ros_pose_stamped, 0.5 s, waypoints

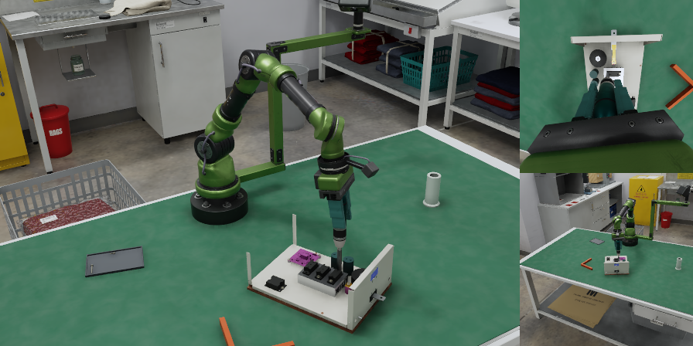R 490 95 199, 12 9 -99, 59 -81 0, 30. Camera 1417 -569 905, -79 40 -46, 47 88 -4
pose: {position: {x: 0.4896, y: 0.0946, z: 0.1989}, orientation: {x: -0.948, y: -0.308, z: -0.073, w: 0.023}}
gripper: {position: 0.0303}

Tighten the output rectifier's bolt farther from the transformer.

pose: {position: {x: 0.4894, y: 0.0956, z: 0.2007}, orientation: {x: -0.948, y: -0.308, z: -0.073, w: 0.023}}
gripper: {position: 0.0206}
